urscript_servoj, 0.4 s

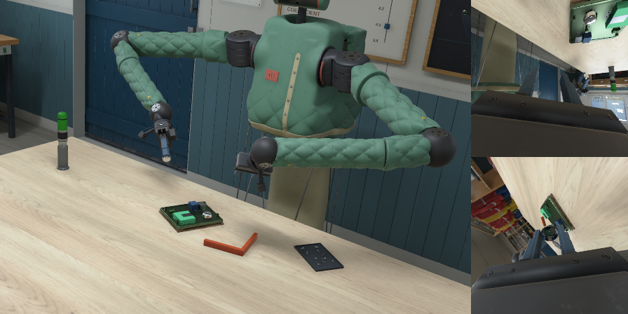R joints 74 76 -107 137 14 -20 -19, 564 -207 140, 56 65 -52, -54 -19 -82, 32. L joints 72 56 -85 114 126 -73 -95, 592 150 191, -48 -59 -65, 67 -73 17, 44. Torso joints 692. Base. Camera 2083 1067 898, -79 -51 -35, -57 82 9
servoj([1.2863, 1.3278, -1.8665, 2.3991, 0.2527, -0.3521, -0.3231]) # right
rq_move(182) # right
servoj([1.2593, 0.9835, -1.4828, 1.9824, 2.1976, -1.2694, -1.6567]) # left
rq_move(152) # left
set_torso([0.692])
set_base([0.000, 0.000, 0.0000])

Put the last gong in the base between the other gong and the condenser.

servoj([0.9575, 1.1867, -1.5711, 2.4024, -0.3271, -0.4074, -0.1357]) # right
rq_move(189) # right
servoj([1.1824, 0.9227, -1.4177, 1.9091, 2.3861, -1.2689, -1.8405]) # left
set_base([0.000, 0.000, 0.0003])
